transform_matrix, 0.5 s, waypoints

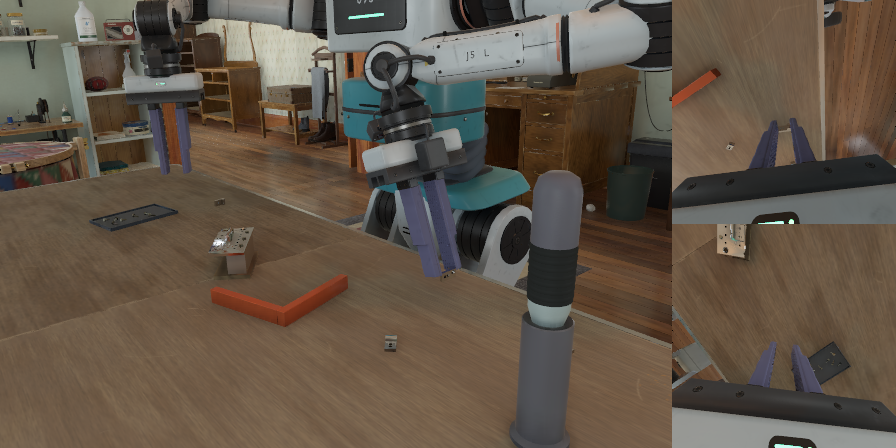R 469 -178 120, 0 0 -100, 82 -58 0, 29. L 326 359 45, -4 31 -95, -100 6 6, 23. Base. Camera 829 835 323, -55 -78 -30, -81 59 -5
right matrix: 0.577 0.817 -0.002 0.469 0.817 -0.577 0.002 -0.178 0.000 -0.003 -1.000 0.120; gripper: 0.029
left matrix: -0.079 -0.996 -0.036 0.326 -0.950 0.064 0.306 0.359 -0.302 0.058 -0.952 0.045; gripper: 0.023
base: 0.000 0.000 0.000

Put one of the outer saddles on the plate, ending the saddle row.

left matrix: -0.215 -0.954 -0.208 0.349 -0.968 0.236 -0.084 0.293 0.129 0.183 -0.975 0.083; gripper: 0.000
